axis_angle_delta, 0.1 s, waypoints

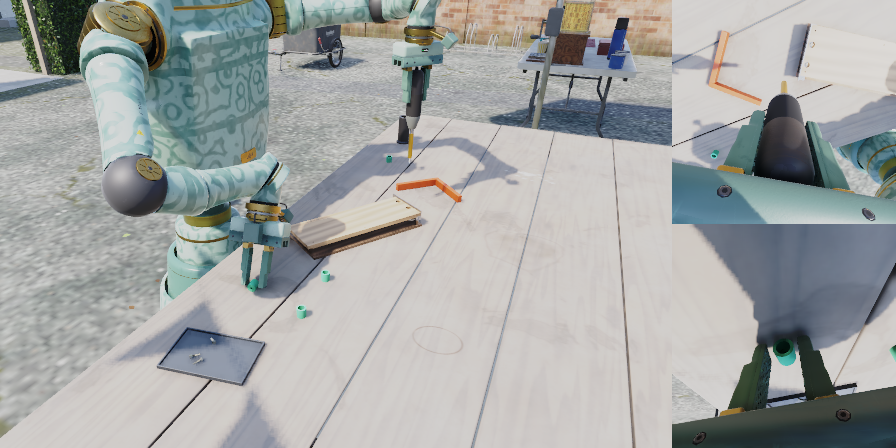R 321 -245 17, 9 -47 -88, 98 17 0, 26. L 476 230 292, 0 0 -100, -58 -82 0, 36. Base. Camera 813 -886 577, -38 79 -48, 90 44 0

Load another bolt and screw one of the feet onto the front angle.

right position: 0.0 0.0 0.0; rotation: -0.37 0.93 -0.04 0.3; gripper: 2.0
left position: 0.0 0.0 0.1; rotation: -0.21 -0.89 0.41 0.4; gripper: 2.6
base: 0.0 -0.1 0.0
